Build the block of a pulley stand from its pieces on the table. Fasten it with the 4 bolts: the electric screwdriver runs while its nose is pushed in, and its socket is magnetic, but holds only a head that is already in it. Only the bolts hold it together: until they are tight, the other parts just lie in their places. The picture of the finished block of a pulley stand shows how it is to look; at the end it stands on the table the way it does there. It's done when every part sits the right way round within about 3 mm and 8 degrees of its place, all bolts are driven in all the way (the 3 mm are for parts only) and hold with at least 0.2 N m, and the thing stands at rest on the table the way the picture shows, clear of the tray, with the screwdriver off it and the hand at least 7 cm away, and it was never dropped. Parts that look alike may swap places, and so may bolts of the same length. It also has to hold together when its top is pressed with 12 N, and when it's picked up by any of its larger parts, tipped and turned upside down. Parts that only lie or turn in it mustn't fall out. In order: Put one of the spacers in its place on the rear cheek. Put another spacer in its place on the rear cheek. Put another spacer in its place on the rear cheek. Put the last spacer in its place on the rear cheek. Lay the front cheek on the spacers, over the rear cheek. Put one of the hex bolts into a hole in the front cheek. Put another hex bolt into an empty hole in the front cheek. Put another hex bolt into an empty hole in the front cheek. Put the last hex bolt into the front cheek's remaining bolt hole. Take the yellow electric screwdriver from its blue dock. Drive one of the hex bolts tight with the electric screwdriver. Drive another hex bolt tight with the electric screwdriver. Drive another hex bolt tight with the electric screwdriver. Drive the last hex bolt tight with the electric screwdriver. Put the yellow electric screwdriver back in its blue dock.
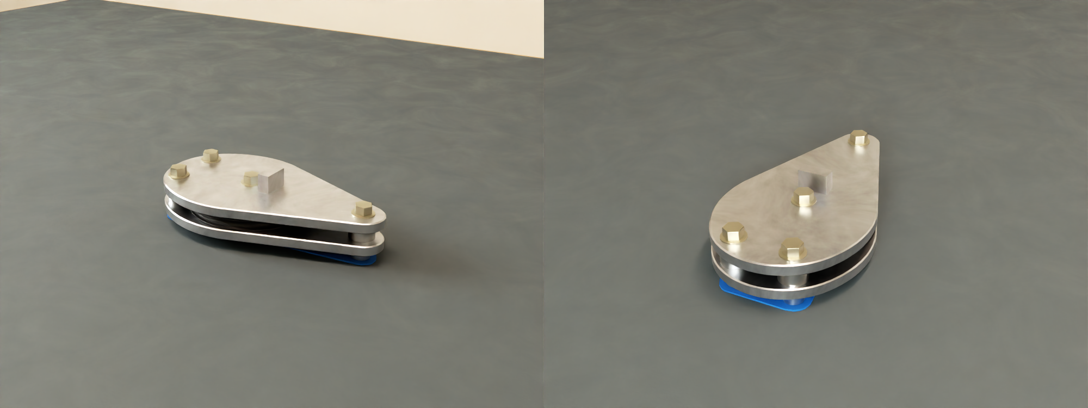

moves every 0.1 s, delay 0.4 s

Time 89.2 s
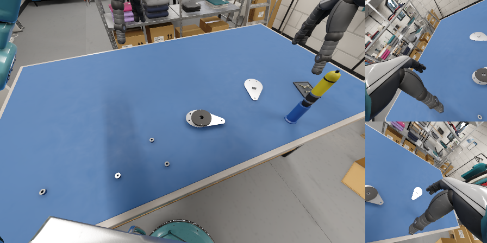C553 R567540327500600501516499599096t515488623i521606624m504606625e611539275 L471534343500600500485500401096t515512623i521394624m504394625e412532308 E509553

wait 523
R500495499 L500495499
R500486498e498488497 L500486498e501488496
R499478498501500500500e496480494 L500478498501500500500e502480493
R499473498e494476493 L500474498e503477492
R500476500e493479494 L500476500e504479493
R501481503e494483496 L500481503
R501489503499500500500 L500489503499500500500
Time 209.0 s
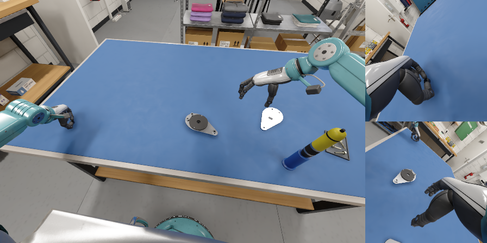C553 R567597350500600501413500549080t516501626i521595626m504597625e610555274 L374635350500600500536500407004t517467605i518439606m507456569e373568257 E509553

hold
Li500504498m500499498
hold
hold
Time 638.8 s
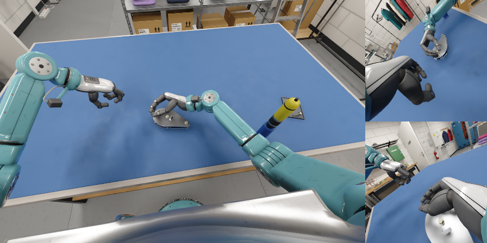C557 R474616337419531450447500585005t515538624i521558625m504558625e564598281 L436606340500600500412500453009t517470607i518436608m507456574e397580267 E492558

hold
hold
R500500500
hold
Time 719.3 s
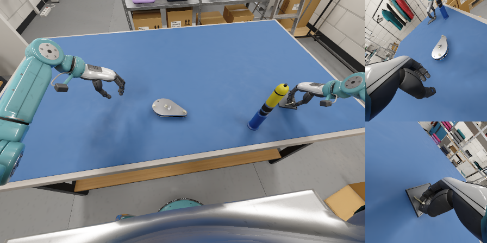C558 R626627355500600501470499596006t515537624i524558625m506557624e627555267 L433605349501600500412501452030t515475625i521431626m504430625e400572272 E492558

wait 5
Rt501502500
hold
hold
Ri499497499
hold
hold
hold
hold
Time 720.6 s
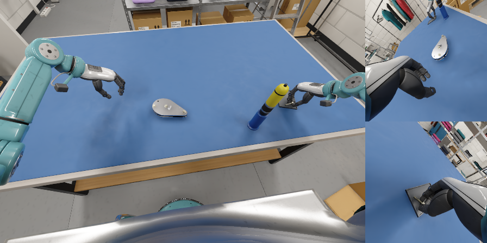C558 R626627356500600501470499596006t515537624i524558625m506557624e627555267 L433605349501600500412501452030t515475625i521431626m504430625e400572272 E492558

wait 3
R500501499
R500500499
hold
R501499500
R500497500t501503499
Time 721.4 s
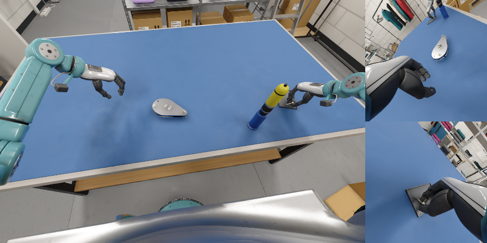C558 R626627356500600501470500596006t515537624i524558625m506557624e627555267 L433605349501600500412501452030t515475625i521431626m504430625e400572272 E492558

R500493500
R499487500
R495481501499500500500
R484477502496501500500
R472476503493501500500
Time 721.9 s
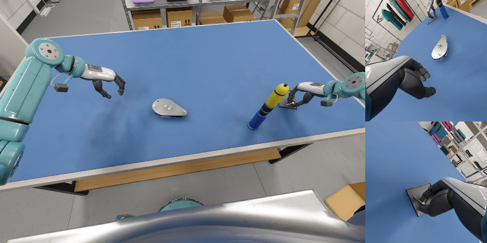C558 R626626355500600500470500596006t516536624i524558625m506557624e627554266 L433605349501600500412501452030t515475625i521431626m504430625e400572272 E492558

R461473505490501499500
R454471506488502499500
R451470505488503499500
R450472503490503499500
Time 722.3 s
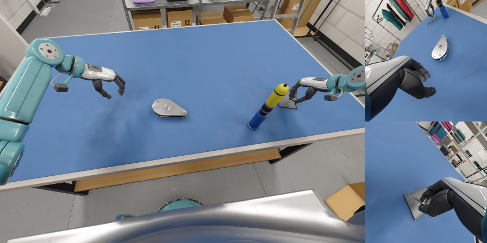C558 R625621355500600499471501596006t516536624i524558625m506557624e628551266 L433605349501600500412501452030t515475625i521431626m504430625e400572272 E492558

R449476499494503498500
R448479496497504498500
R446481492500506498500
R445484489503507498500
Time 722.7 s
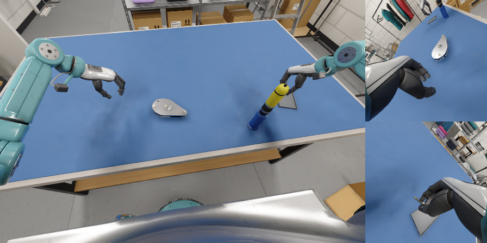C558 R605608357501599483474517595006t516537624i524558625m506557624e625550273 L433606349501600500412501452030t515475625i521431626m504430625e400572272 E492558

R445489485506508498500e493503509
R446497482509509498500
R447506480511511499500
R448514480511512500500
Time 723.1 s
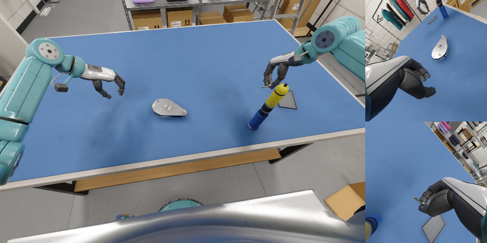C558 R584598355503597478480522595006t516537624i524558625m506557624e621551279 L433605349501600500412501452030t515475625i521431626m504430625e400572272 E492558

R450520481510514500500
R453525484509515501500
R455531487507515501500
R456535490504515501500e457533515
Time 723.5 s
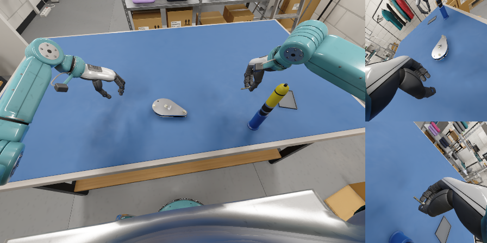C558 R561597349504599489494511599006t516537624i524558625m506557624e617554283 L433605349501600500412501452030t515475625i521431626m504430625e400572272 E492558

R458537493501516501500
R463535495499514502500
R472528497498511502500
R482521498498507501500
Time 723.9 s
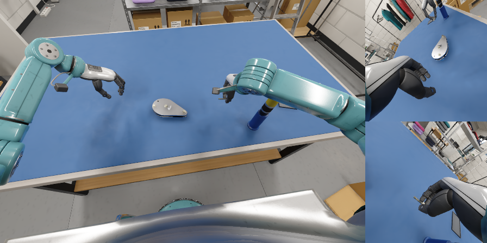C558 R541607342502600502514498599006t516537624i524558625m506557624e604568289 L433605349501600500412501452030t515475625i521431626m504430625e400572272 E492558

R491516500
R496513500500501500500
R499511500
R500508500
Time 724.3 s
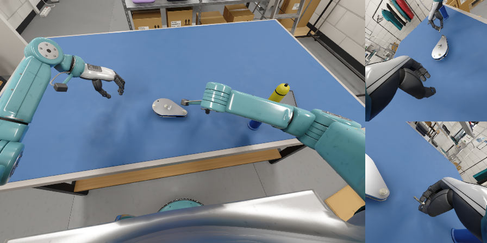C558 R526624343500600501533499594006t516537624i524558625m506557624e587582296 L433609351501600500413501451030t515475625i521431626m504430625e400575274 E492558

R500505500
hold
hold
hold
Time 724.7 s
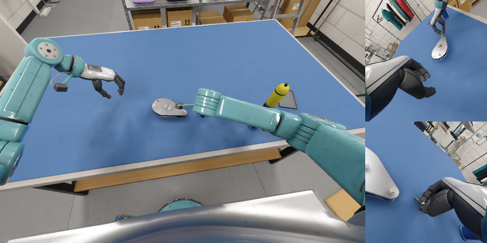C558 R523630343500600500536500593006t516537624i524558625m506557624e583585295 L433609351501600500413501451030t515475625i521431626m504430625e400575274 E492558

hold
Rt500501500i499499500
Rt500501500i500499500
Rt500499500i500501500m500501500
Rt500498500i500502500m500502500
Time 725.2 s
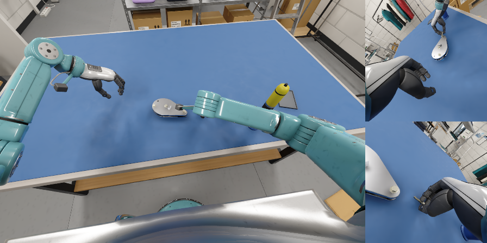C558 R523631343500600500536500593006t516537624i524558625m506557624e583585295 L433609351501600500413501451030t515475625i521431626m504430625e400576274 E492558

Rt500497500i500502500m500503500
Rt500496500i500503500m500503500
Rt500490500i500508500m500507500
Rt500489501i500510500m500507501
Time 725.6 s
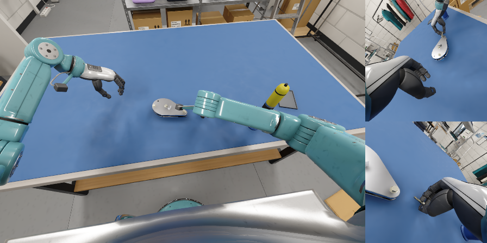C558 R523631343500600500536500593006t515536624i524559625m506557624e583585295 L433609351501600500413501451030t515475625i521431626m504430625e400576274 E492558

Rt500489501i500509500
Rt500492501i500507501m500503501
R500499500t500493500i500500501
R499497499i500497500
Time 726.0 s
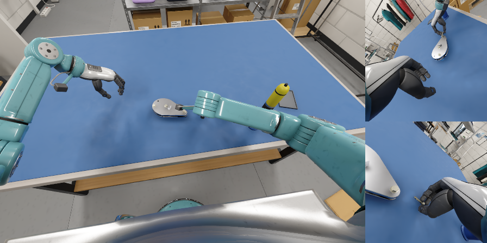C558 R523631343500600500536500593014t515533624i524562625m506561624e583585295 L433609351501600500413501451030t515475625i521431626m504430625e400576274 E492558

R499493500t500502500i500499500m500499500
R499486501t500510499i500499499m500497499e501493505
R500480501t501515498i499497499m500495498
R500475500t501515497i499495499m500495498
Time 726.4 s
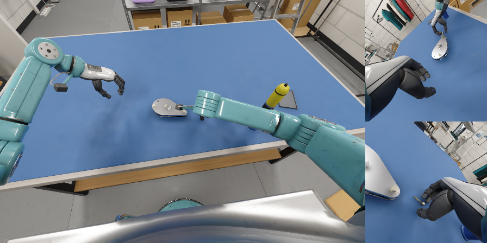C558 R523631343500600500536500593030t515523624i524571626m506567625e583585295 L433609351501600500413501451030t515475625i521431626m504430625e400576274 E492558

R500476499t500496501i500499501m500503501
R500481500t499491502i501501501
R500488500
hold
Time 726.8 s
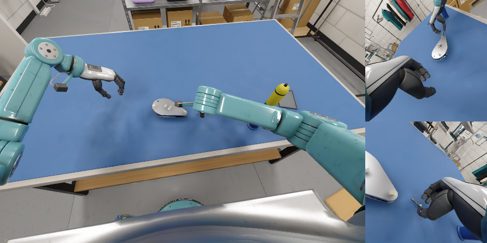C558 R523622340500600500537500593021t515530623i524568625m506564624e583579293 L433605349501600500412501452030t515475625i521431626m504430625e400572272 E492558

R500498500
hold
hold
hold
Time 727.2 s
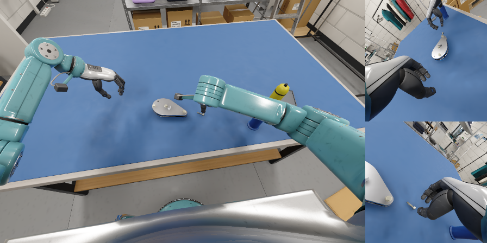C558 R523614340500600500537500593024t515528624i524567625m506567625e583577295 L433605349501600500412501452030t515475625i521431626m504430625e400572272 E492558

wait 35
R500495500
R500488500
R499484501501499500500
R499483501501498500500
R498487502504492498500e505491505
R497491503507485497500 Lm500501500
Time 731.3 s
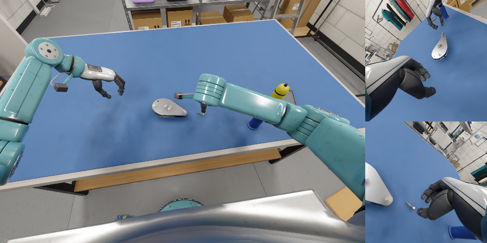C558 R523613340500600500537500593025t515527624i524567626m506567625e583577295 L433605349501600500412501452030t515475625i521431626m504430625e400572272 E492558

R497494503509479496500 L506501500500499501500
R497493504510476495500 L514502499500497501500t500498500i500502500m500502500
R498493505510475494500 L529503497500495500500t500496499i500503499m500501500
R500492506508474495500 L542504496500492500500t500491498i500506498m500502499
